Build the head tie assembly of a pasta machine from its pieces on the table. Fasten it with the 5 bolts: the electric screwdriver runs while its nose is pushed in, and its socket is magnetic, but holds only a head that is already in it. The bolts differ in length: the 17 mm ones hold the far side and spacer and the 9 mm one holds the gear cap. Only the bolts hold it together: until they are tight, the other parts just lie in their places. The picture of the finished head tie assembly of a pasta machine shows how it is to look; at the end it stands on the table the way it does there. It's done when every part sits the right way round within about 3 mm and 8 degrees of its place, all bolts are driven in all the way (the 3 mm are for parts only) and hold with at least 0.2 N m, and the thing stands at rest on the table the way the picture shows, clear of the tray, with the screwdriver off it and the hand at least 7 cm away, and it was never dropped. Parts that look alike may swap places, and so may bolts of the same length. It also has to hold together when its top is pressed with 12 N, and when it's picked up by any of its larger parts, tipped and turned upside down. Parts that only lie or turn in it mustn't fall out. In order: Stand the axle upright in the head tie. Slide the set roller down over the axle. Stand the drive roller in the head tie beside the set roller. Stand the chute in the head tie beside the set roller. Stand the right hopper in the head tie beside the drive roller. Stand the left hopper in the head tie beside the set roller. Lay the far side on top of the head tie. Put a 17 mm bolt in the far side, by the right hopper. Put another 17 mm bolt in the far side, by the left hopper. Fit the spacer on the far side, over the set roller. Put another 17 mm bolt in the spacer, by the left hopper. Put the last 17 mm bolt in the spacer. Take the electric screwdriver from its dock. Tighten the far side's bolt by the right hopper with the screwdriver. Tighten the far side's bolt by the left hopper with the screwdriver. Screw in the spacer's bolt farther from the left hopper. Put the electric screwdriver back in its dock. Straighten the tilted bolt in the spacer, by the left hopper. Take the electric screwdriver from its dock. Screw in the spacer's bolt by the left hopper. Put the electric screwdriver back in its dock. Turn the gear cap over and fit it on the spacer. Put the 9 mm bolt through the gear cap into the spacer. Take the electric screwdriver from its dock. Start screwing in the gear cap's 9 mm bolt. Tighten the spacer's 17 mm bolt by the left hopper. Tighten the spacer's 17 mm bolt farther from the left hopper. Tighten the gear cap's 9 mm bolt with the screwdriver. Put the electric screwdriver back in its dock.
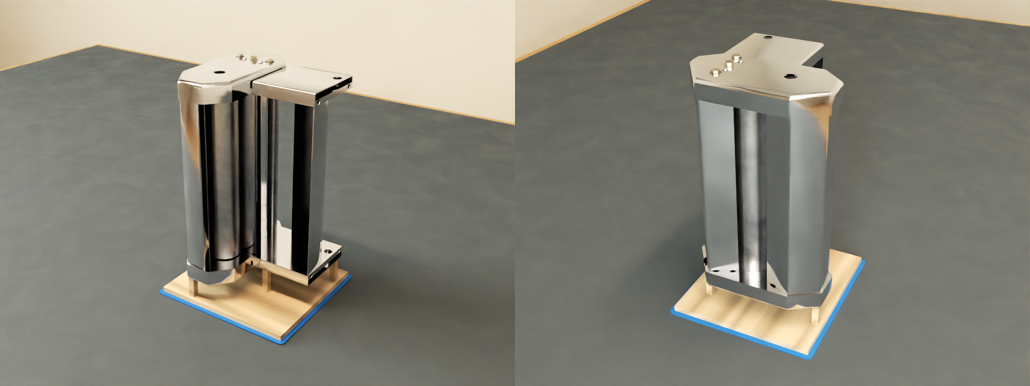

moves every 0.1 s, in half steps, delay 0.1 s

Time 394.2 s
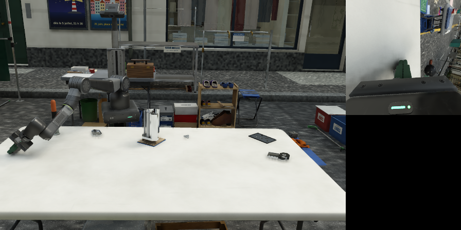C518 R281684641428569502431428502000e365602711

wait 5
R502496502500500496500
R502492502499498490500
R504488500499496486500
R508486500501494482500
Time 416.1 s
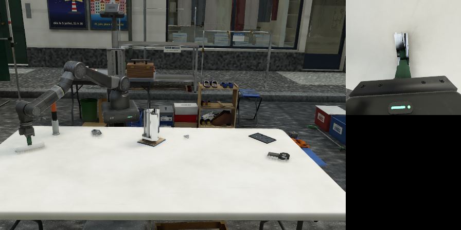C518 R302684661500600501559500419000e356581721

R502474502
R502458502498500502514
R502452504496500506500
R506454506495498512500
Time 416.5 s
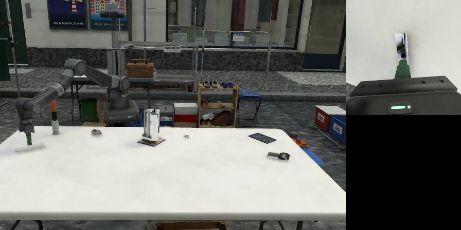C518 R302677661498600499559500419006e358575723

R515464509493498520500
R525474515490498529500
R533482520486496533500
R537484522486496533500
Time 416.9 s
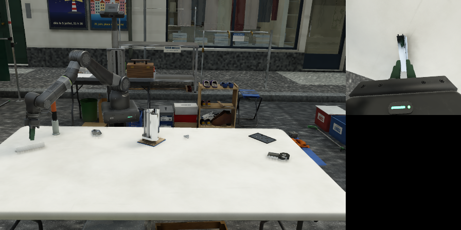C518 R306671663479597491560506420014e366561728

R537486522488496531500
R535488520488496527500
R529492518489496523500
R523494517491498519500
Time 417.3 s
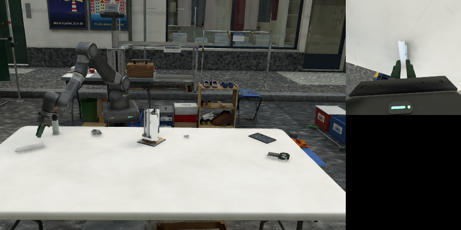C518 R313669667462591483560511421014e373553731

R521494513493498516500
R519494511493498514500
R517496509493498512500
R517496509495498512500
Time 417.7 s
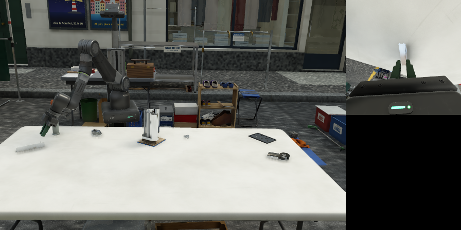C518 R317668670451585478560514421014e376549733

R515496509495500512500
R517498509493500512500
R517498509493498514500
R517498509493498514500
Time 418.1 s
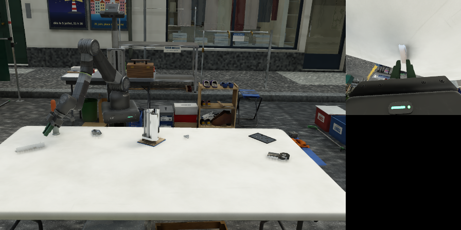C518 R321668671442577474559517421014e375548734

R517500509493498516500
R515500509493496516500
R512502507491496517500
R506504506491498517500
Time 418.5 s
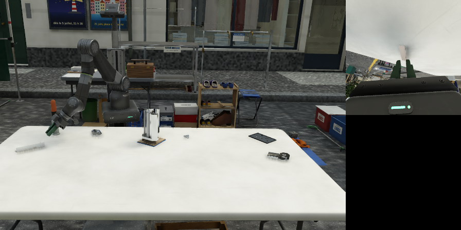C518 R324668673434568468558520421014e374549734

R500512502495498512500
R496514498496498508500
R496508498
hold
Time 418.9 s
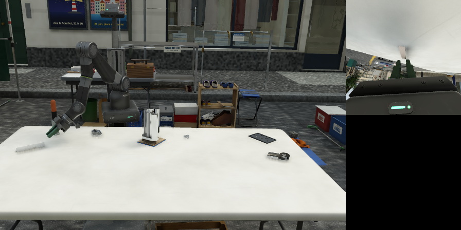C518 R323671673430563466558522421014e373552731

hold
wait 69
R498508500
R492522494
R483536489502502500500
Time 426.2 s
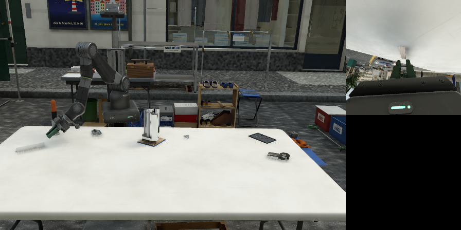C518 R323672672430563466558522421014e372553731

R479542487
R481540491
R486530495
R492516496
